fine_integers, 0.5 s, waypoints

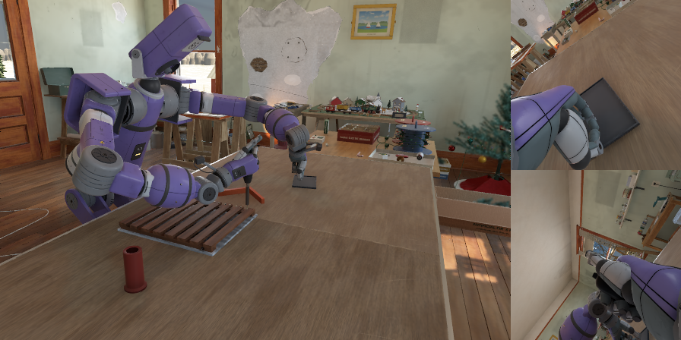R 491 22 980, -21 91 35, 97 17 15, 0, tips 67 95 80, 21 35 77, 5 29 62, -11 27 57. L 563 328 784, 1 -6 -100, 24 -97 6, 0, tips 17 -40 106, 19 -52 108, 7 -45 63, -10 -43 56. Base. Camera 970 -969 1237, -40 87 -29, 90 43 2
49055,2234,97978,-7341,-10949,-13024,0,6665,9475,7953,2097,3456,7652,491,2871,6244,-1083,2664,5744,56304,32758,78424,30582,3775,81,0,1690,-4013,10600,1944,-5218,10807,676,-4461,6268,-981,-4270,5571,0,0,0

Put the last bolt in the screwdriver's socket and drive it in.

49194,2270,98223,-7389,-10905,-13216,0,6370,9600,7930,2105,3429,7322,482,2997,6008,-1120,2801,5586,56315,32761,78417,30534,3647,129,32,2008,-5591,9593,2211,-3712,9695,674,-4464,6307,-984,-4271,5557,-63,-3,2
